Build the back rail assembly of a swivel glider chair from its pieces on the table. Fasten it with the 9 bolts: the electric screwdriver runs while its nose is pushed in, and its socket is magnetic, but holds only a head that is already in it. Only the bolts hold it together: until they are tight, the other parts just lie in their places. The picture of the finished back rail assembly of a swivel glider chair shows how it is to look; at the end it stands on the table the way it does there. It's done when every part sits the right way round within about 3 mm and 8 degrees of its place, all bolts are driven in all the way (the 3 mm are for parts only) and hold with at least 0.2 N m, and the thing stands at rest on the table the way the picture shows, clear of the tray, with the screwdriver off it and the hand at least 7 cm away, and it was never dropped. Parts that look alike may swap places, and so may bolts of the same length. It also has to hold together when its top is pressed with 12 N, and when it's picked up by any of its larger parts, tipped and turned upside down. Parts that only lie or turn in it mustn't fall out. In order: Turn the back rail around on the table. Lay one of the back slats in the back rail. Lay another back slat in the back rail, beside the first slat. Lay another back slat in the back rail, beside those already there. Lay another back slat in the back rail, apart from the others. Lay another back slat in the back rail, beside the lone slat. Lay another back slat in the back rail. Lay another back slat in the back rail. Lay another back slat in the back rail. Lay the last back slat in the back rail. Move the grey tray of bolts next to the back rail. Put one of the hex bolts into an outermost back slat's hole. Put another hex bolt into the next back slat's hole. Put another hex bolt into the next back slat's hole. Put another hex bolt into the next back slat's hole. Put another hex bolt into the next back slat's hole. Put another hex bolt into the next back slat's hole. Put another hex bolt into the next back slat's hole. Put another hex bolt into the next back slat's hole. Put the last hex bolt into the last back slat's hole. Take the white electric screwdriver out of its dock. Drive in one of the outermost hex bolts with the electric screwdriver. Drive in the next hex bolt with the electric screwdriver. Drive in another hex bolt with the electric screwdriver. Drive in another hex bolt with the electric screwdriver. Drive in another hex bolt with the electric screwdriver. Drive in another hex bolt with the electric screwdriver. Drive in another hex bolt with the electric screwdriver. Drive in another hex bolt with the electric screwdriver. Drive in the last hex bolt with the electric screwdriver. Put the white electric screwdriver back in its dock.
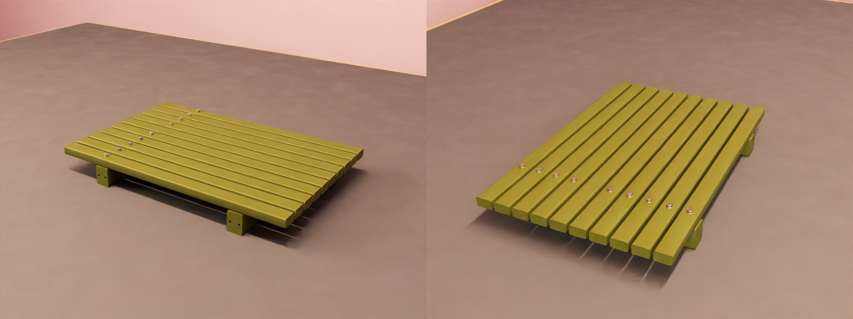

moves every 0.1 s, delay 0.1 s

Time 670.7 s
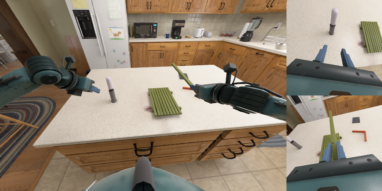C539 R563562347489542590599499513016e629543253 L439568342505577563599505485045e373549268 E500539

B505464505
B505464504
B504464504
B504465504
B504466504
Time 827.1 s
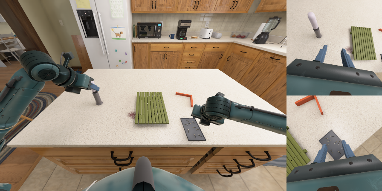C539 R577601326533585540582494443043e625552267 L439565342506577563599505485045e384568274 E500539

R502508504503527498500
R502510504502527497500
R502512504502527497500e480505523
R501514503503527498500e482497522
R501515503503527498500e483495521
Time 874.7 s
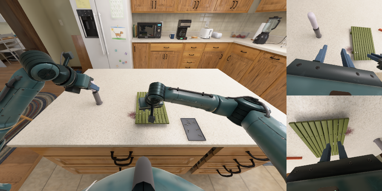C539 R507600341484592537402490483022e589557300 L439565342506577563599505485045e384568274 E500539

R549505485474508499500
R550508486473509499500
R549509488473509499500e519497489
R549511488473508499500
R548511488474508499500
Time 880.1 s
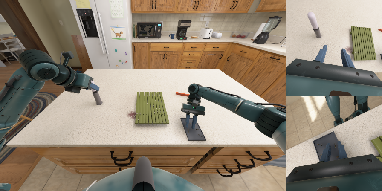C539 R564619324483580442403498526022e603559290 L439565342506577563599505485045e384568274 E500539

R501503499500500500494
R501504499500500500495
R500505500500500500495
R500506500
R500506500
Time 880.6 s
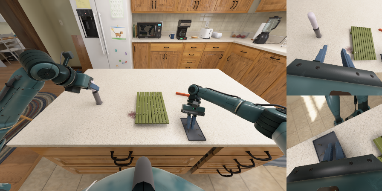C539 R564621324483580442403498526010e603560290 L439565342506577563599505485045e384568274 E500539

R500506500
R500505500e499498501
R500505500501500500500
R500504501
R500505500
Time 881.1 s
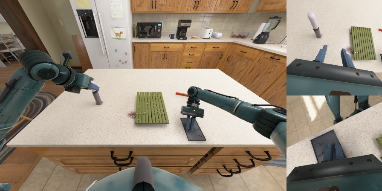C539 R564624324483580442403498526010e602560290 L439565342506577563599505485045e384568274 E500539

R500505500
R500504500
R500500500
hold
hold
hold
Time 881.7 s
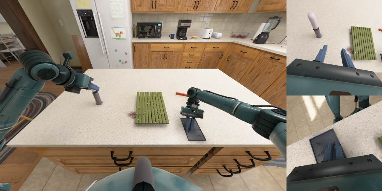C539 R564626324483580442403498526010e602561291 L439565342506577563599505485045e384568274 E500539

hold
hold
hold
R500500500500500500497
hold
R500500500500500500497
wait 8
R500497500
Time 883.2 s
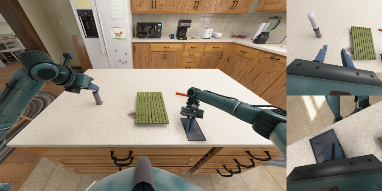C539 R564626324483580442403498526006e602561290 L439565342506577563599505485045e384568274 E500539

R500493500
R499486500501499500500
R496479500502499500500
R490475503506498500500
R482475507511497500500
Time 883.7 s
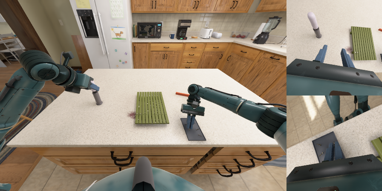C539 R563619324484581444403497524006e604559290 L439565342506577563599505485045e384568274 E500539

R471478511517494500500
R461482515522492501500
R456485517525492501500
R454488517527492501500e493491508
R453490518528491501500
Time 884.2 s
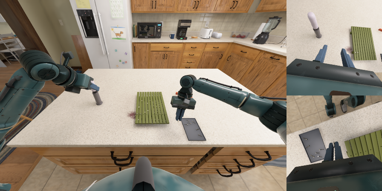C539 R544609332488597477401491510006e604553291 L439565342506577563599505485045e384568274 E500539

R452493518528491501500
R450495519528491501500
R450497519528491501500
R450498518528491501500
R451501518527491501500e474504512
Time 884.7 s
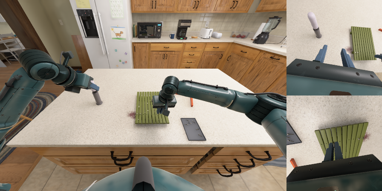C539 R515605343487594531402491485006e593552299 L439564342506577563599505485045e385568274 E500539

R457505515524492501500
R464509511520494501500
R475514507514496500500
R486516504508497500500
R495515501
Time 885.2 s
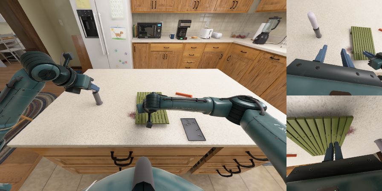C539 R498609348482581556404497473006e583557302 L439565342506577563599505485045e384568274 E500539

R499511501501500500500
R500507500
R501503500
R501501500
hold
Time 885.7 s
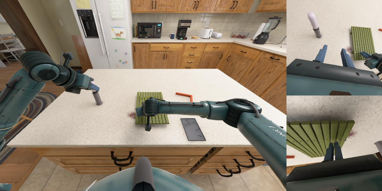C539 R498613349481580558404497473006e582560302 L439565342506577563599505485045e384568274 E500539

hold
hold
R500500500
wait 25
R500501500
R500502500
R500503500
hold
R500502500
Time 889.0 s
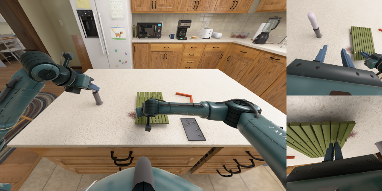C539 R498614349481580557404497473006e582561302 L439565342506577563599505485045e384568274 E500539

R500502500
R500502500
R500502500
hold
hold
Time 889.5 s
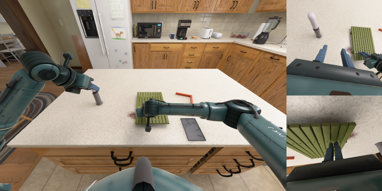C539 R498615349481580557404497473006e582561301 L439565342506577563599505485045e384568274 E500539

hold
R500501500
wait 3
R500501500
hold
hold
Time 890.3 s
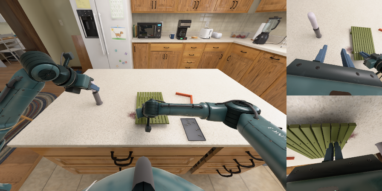C539 R498616349481580557404497473006e582562301 L439565342506577563599505485045e384568274 E500539

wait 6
R500501500
hold
hold
R500501500
hold
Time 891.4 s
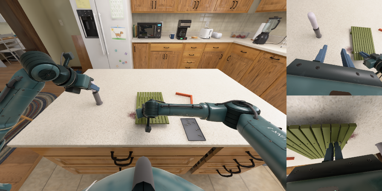C539 R498616349481580557404497473006e582562301 L439565342506577563599505485045e384568274 E500539

R500501500
hold
R500501500
hold
hold
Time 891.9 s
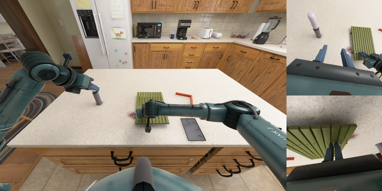C539 R498617349481580557404497473006e582562301 L439565342506577563599505485045e384568274 E500539

hold
hold
Re499529488
hold
hold
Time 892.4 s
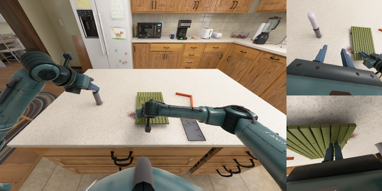C539 R498617349481580557404497473006e582567299 L439566342506577563599505485045e384568274 E500539

hold
hold
hold
hold
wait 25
R500499500501500500505
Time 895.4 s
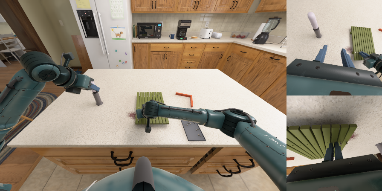C539 R498617349481580557404497473006e581570298 L439566342506577563599505485045e384568274 E500539

R500499500501500500504
R500499500
R500498500
R500496500
R500494499
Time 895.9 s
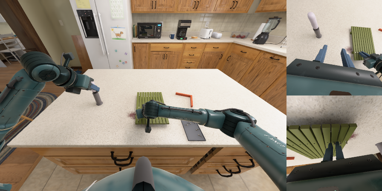C539 R498617349481579558404497473010e581570298 L439566342506577563599505485045e384568274 E500539

R501490498
R501485497
R501479496
R505476496498499499500
R511477496495498497508
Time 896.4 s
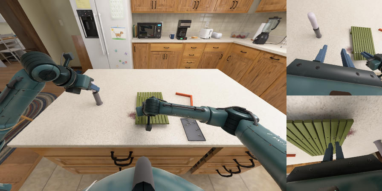C539 R498608347481579558404497473010e583566299 L439566342506577563599505485045e384568274 E500539

R521482495491497495500
R531487495487496493506
R541493496483494490500e521480497
R548499497480492488500
R552502497478492488500
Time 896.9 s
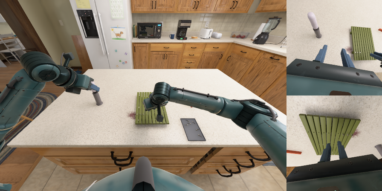C539 R512601344487590541406502466022e590558299 L439566342506577563599505485045e384568274 E500539

R553504496477492488500
R553507496477492487500
R552509496478492487500
R552510495478492487500
R551511494478492487500e499492502
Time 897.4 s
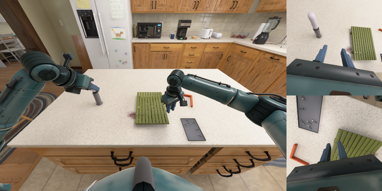C539 R540605341506600500413505451022e597553297 L439565342506577563599505485045e384568274 E500539

R550513495479492487500e496485505
R550515497479492488500e493482507
R547516498481492489500e489487508
R542518498484493490500
R532519498487495492500
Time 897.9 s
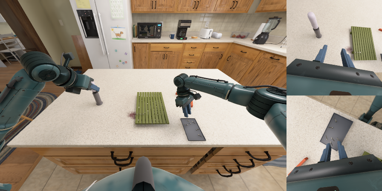C539 R567612338530589465422501437022e594547299 L439566342506577563599505485045e384568274 E500539

R522519498491497494500
R511514500496498497500
R504510500
R500506500
hold
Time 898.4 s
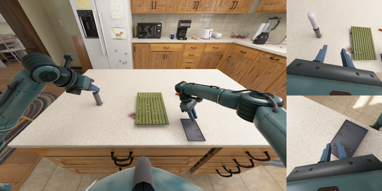C539 R578621337539580454426498433022e589552301 L439566342506577563599505485045e384568273 E500539

hold
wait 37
R500500500500500500503
R500501500
R500503500500500500494
R500504500
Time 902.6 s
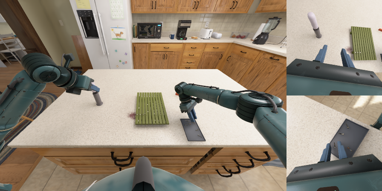C539 R578621337539580455426498433022e589552301 L439566342506577563599505485045e384568273 E500539

R501505501
R501505501499500499500
R500506500
R500505500
R501505500
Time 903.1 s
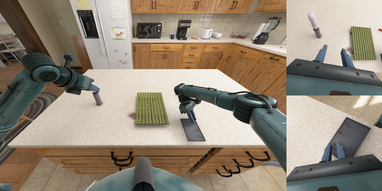C539 R578624337540579454426498433016e588554301 L439566342506577563599505485045e384568273 E500539

R500504500
R499504500500500500503
R500504500
R500504500
R500504500501500500495
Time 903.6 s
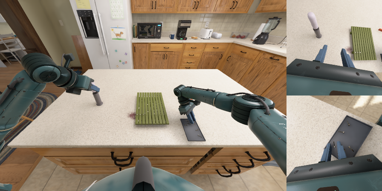C539 R578626337540579454426498433019e587555301 L439566342506577563599505485045e384568273 E500539

R500504500
R500500500500500500500
hold
hold
hold
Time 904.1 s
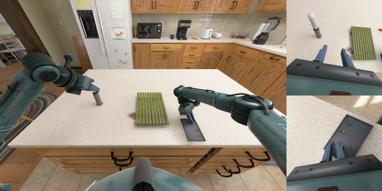C539 R578627337540579454426498433014e587556301 L439566342506577563599505485045e384568273 E500539

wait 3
R501500500500500500495
hold
R500500500500501500497
hold
R500500500500500500500
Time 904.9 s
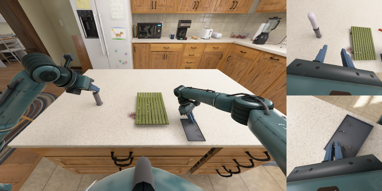C539 R578627337540579454426498433006e587556301 L439566342506577563599505485045e384568273 E500539

R500500500
R500500500500500500497
hold
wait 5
R500497500
R499492500
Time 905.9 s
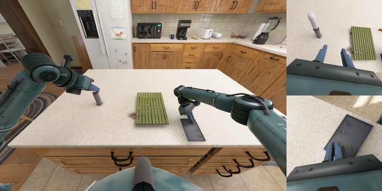C539 R578627337539579454425498433006e587556301 L439566342506577563599505485045e384568273 E500539

R498486500501500500500
R496481500502500501500
R490478501505502503500
R481476502508504505500e511479499
R470479503513505508500
